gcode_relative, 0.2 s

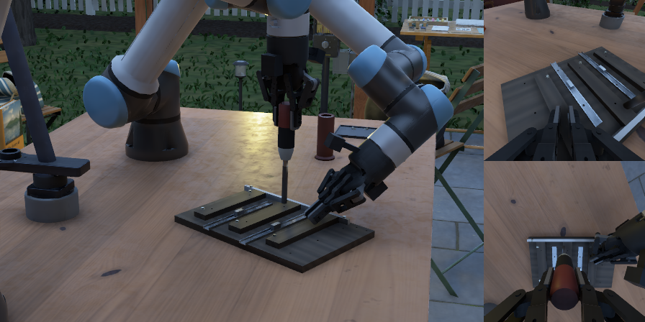R 433 106 959, 1 2 -100, 87 -50 0, 31. L 511 28 808, -67 -38 -64, -50 87 0, 11. Camera 687 -1263 1324, -23 92 -31, 97 24 0

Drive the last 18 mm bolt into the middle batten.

T1 G91 G1 X0.0 Y0.0 Z13.6 A0.0 B0.0 C0.0 S10.0
T2 G91 G1 X0.0 Y0.0 Z0.0 A0.0 B0.0 C0.0 S11.0
